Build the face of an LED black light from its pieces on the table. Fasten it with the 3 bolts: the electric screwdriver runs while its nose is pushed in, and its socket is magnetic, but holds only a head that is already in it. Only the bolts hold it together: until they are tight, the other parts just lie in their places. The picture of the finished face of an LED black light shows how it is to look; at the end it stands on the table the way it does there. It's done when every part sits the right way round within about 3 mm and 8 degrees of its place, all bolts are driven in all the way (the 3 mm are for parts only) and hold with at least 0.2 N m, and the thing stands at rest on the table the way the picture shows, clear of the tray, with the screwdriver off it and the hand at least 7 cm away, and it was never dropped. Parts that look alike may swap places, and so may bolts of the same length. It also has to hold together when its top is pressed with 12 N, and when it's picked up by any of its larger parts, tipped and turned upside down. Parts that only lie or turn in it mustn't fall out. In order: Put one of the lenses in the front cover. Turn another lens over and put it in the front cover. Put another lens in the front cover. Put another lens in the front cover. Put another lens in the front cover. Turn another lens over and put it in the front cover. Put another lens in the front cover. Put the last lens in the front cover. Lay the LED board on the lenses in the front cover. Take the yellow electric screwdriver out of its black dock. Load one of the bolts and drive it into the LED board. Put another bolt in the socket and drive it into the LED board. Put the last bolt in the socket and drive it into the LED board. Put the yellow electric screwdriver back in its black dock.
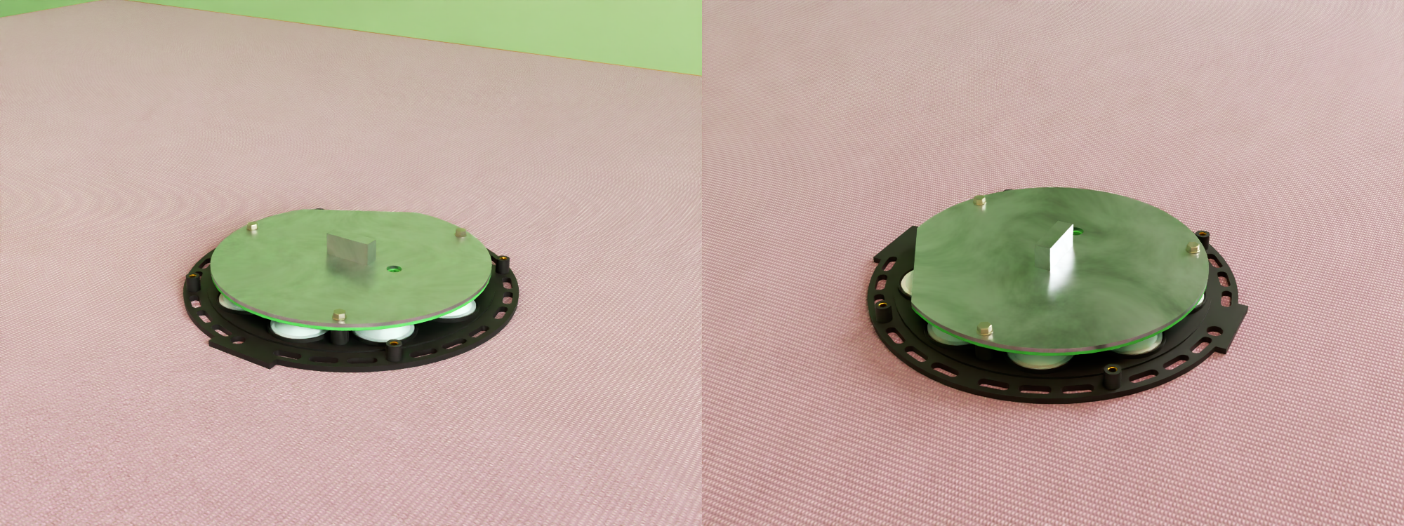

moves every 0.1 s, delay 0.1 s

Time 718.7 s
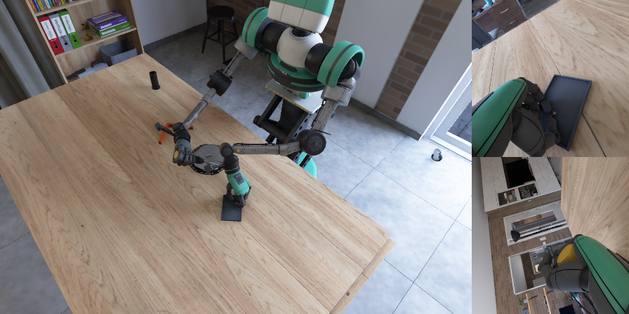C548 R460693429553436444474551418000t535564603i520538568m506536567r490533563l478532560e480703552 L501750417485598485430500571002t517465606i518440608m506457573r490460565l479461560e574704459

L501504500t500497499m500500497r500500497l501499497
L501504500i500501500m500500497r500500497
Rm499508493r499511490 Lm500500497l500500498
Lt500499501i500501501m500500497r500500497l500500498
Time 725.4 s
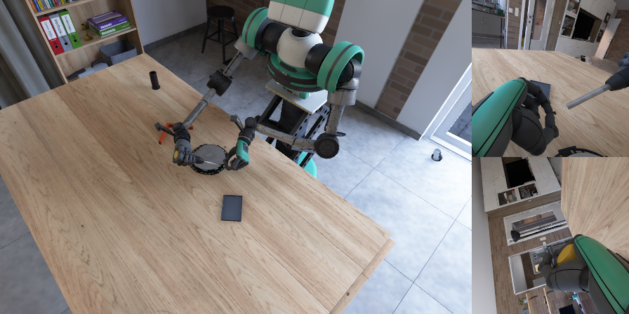C548 R460693429553436444474551418000t535564603i520538568m506536567r491533563l478532560e480704552 L491735449431557456462523590000t518459605i520446607m507455563r490457556l478458551e595717468

L500499500
hold
Lt501495497
hold
Ri501507489
hold
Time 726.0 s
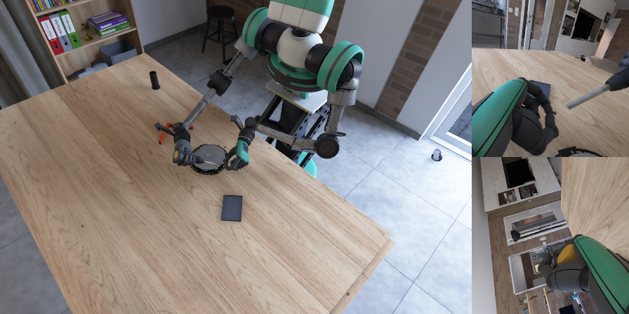C548 R460693429553436444474551418000t535564603i520538568m505536567r491533563l478532560e480704552 L491735449431557456462523590000t518459605i520446607m507455563r490457556l478458551e595717468

hold
hold
hold
Rm499508494
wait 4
Lt501495498
Rr498511491
hold
hold
Rm500508493
hold
Rr499511490
Ri500507490l501510489
hold
L500500501501501501500
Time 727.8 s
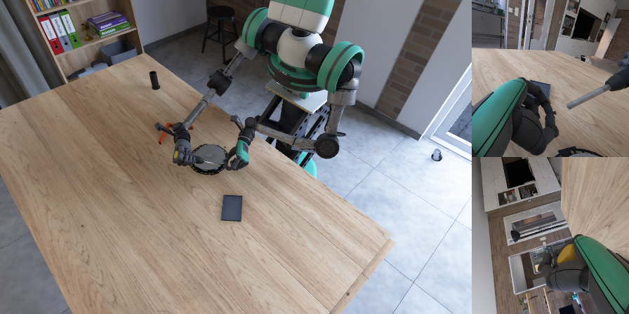C548 R460693429553436444474551418000t535564603i520538568m505536567r491533563l478532560e480704552 L491735449431557456462523590000t518459605i520446607m507455563r490457556l478458551e595717468

L500499500503502502500
L500499500506504503500e507496494
L499499500509506505500
L499498499511507506500
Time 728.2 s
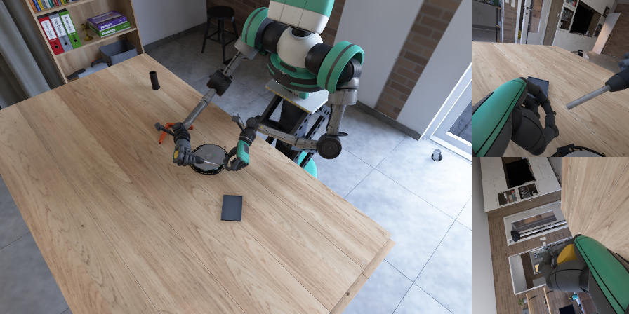C548 R460693429553436444474551418000t535564603i520538568m505536567r491533563l478532560e480703552 L490735449426557465466513593000t518459605i520446607m507455563r490457556l478458551e598716466

L499498498512507507500
L499498499512508507500
L498498499512508507500
L498498499512508507500e515493490
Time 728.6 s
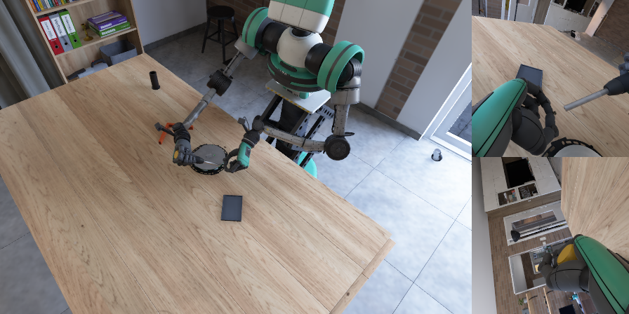C548 R460693429553436444474551418000t535564603i520538568m505536567r491533563l478532560e480703552 L489734449417553484477493597000t518459605i520446607m507455563r490457556l478458551e605714463

L498499499512508508500
L498498499512508508500t502495497
L499498499512509507500
L499498499511508507500
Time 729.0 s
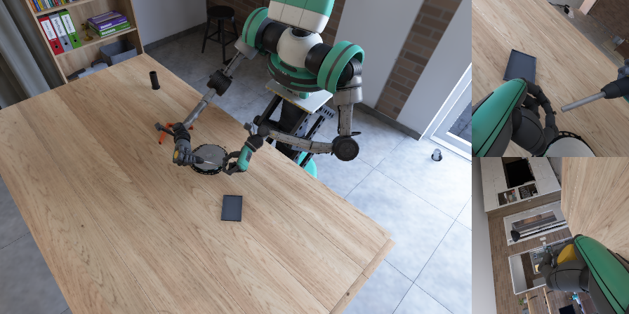C548 R460693429553436444474551418000t535564603i520538568m505536567r491533563l478532560e480703552 L487733449411544504491473596000t519459605i520446607m507455563r490457556l478458551e611711459

L499498500510507506500
L499499500509506505500e508492492
L499499500506504504500
L500499500503503502500
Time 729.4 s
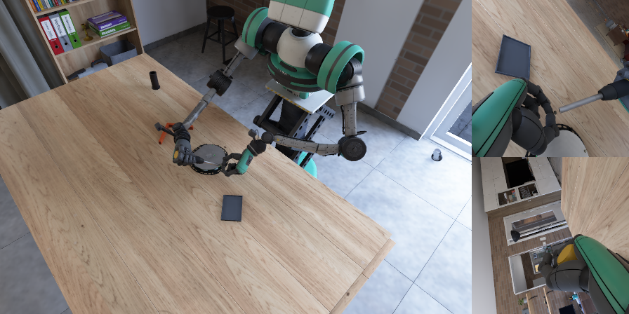C548 R460693429553436444474551418000t535564603i520538568m505536567r491533563l478532560e480703552 L487733450408536516501462592000t519459605i520446607m507455563r490457556l478458551e615709457

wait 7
Ri501507490
hold
hold
hold
hold
Lt500495497
hold
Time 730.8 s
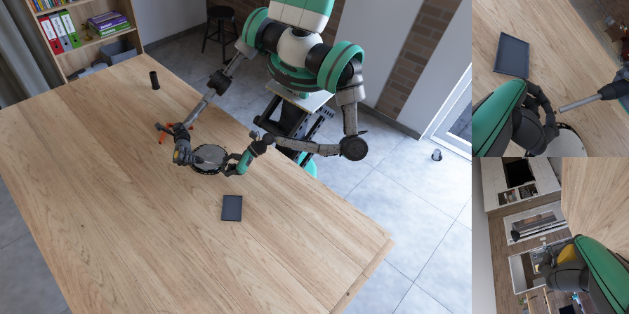C548 R460693429553436444474551418000t535564603i520538568m505536567r491533563l478532560e480703552 L487733450408535518503460592000t519459605i520446607m507455563r490457556l478458551e616708456

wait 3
Rl502510489
Rr499510489
L499500500
L497499499501500501500
L497498499
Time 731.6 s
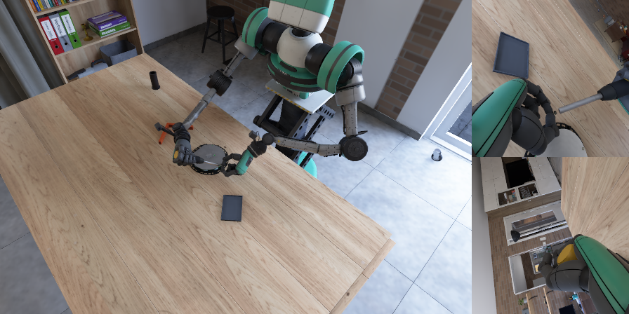C548 R460693429553436444474551418000t535564603i520538568m505536567r491532562l478531559e480703552 L486733450408535518503460592000t519459605i520446607m507455563r490457556l478458551e615708456

L498498499
hold
Rr498511490 L499499500
hold
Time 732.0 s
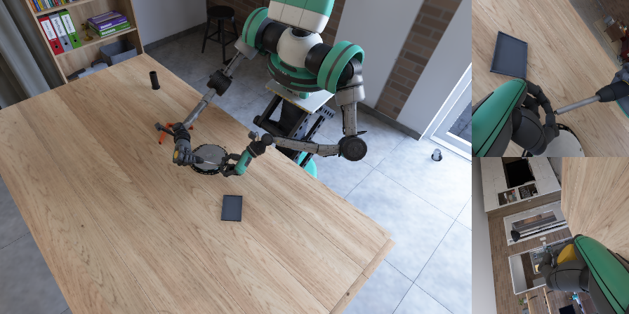C548 R460693429553436444474551418000t535564603i520538568m505536567r491532562l478531559e480703552 L486732449408534518503460591000t519459605i520446607m507455563r490457556l478458551e615708456

L499499501
hold
L499500501
Ri500507490 L499499500500501497500
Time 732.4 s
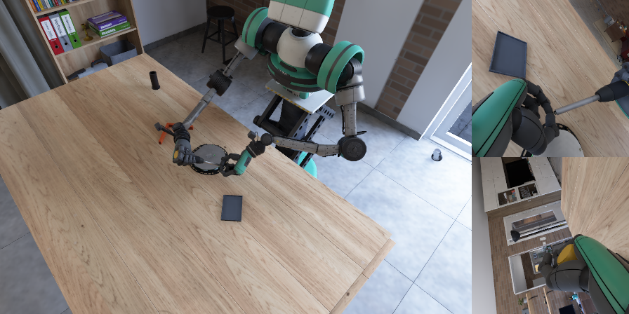C548 R460693429553436444475551418000t535564603i520538568m505536567r491532562l478531559e480703552 L485732449408534518503460591000t519459605i520446607m507455563r490457556l478458551e614708456

L500498500500503492500
Rm500508494l501510489 L501497500499505488500
L501497499499506487500
L501497499500507487500
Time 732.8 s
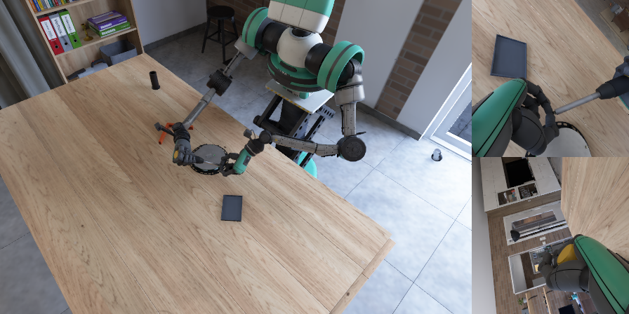C548 R460693429553436444475551418000t535564603i520538568m506536567r491532563l478531559e480703552 L485732449415548523502460591000t519459605i520446607m507455563r490457556l478458551e611704452

L501497499500506487500t501495497
L501497499497503489500e488491491
L500498500493498493500
L499499500490494496500
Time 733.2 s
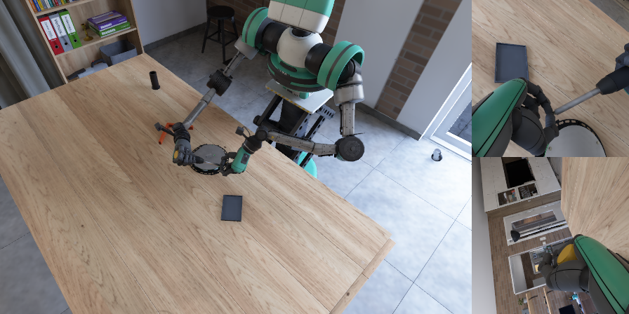C548 R460693429553436444474551418000t535564603i520538568m506536567r491532563l478531559e480703552 L486732449424560526501462592000t519459605i520446607m507455563r490457556l478458551e607701448

L499499501489493497500
L500499501489493498500i500505498
Rr499511491 L500500501490492498500
L500500502490492497500
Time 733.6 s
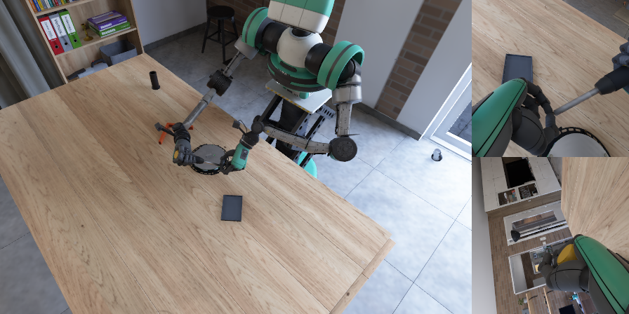C548 R460693429553436444474551418000t535564603i520538568m506536567r491532563l478531559e480703552 L486732449425566508490477597000t519459605i519446607m507455563r490457556l478458551e602703450

Rm499508494 L500499502489492497500
L500500501489493497500e484503505
L500500501489493497500
Rl501510490 L500499501490492497500
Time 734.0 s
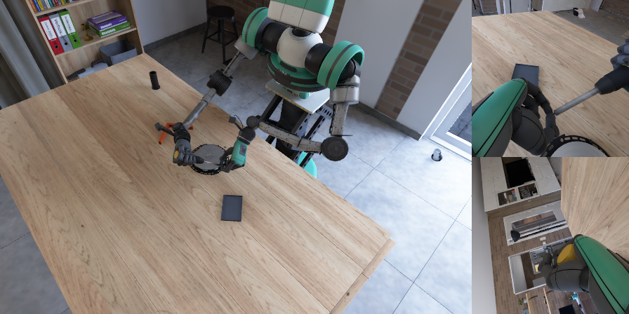C548 R460693429553436444474551418000t535564603i520538568m505536567r491533563l478532559e480703552 L486732448429569489478493597000t519459606i519446607m507455563r490457556l478458551e596706453

L500500502490492497500
L499500502489493497500
L499499501489493497500t501494497
Rm500508493 L500499501489492497500i501505497
